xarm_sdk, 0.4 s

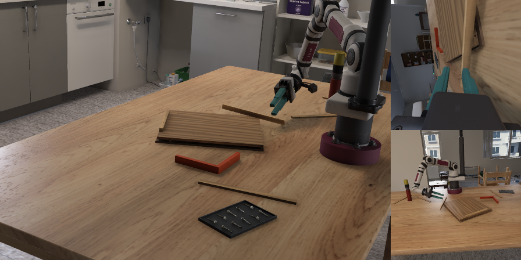R 287 -116 59, 1 94 -35, -12 -35 -93, 23. Camera -309 1556 567, 44 -84 -32, -87 -49 6
arm.set_servo_cartesian([286.5, -115.9, 58.8, -110.7, 6.4, -2.8])
arm.set_gripper_position(240)

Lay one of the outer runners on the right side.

arm.set_servo_cartesian([288.6, -107.6, 57.5, -133.5, 18.4, 2.3])
